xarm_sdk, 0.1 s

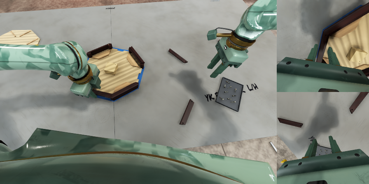R 498 -257 94, -14 7 -99, 99 4 -13, 40. L 359 215 49, 3 0 -100, 99 -10 3, 34. Base. Camera 174 8 487, 42 6 -90, 14 -99 0
right.set_servo_cartesian([497.5, -257.2, 94.5, -172.3, -4.1, 91.9])
right.set_gripper_position(308)
left.set_servo_cartesian([358.6, 215.3, 48.8, 178.1, -0.4, 84.3])
left.set_gripper_position(260)
base.move(0.0, 0.0, 0.0)

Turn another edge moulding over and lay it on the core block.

right.set_servo_cartesian([453.7, -235.8, 81.9, -169.1, -11.1, 110.5])
left.set_servo_cartesian([357.9, 215.8, 64.8, 178.1, -0.5, 84.3])
base.move(-0.1, -0.2, 0.0)
